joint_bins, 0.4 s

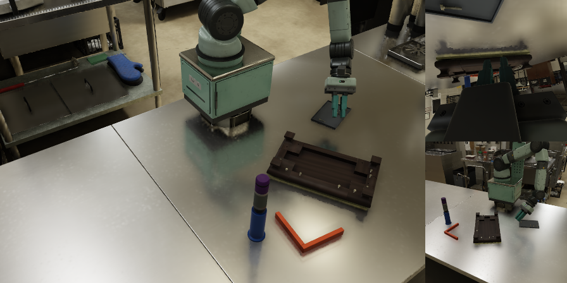R joints -76 58 -16 113 -53 36 -23, 312 247 78, 53 -44 -72, 65 76 1, 16. Camera 972 -709 882, -63 42 -65, 56 83 0

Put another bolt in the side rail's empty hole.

78 140 107 149 53 107 181 42
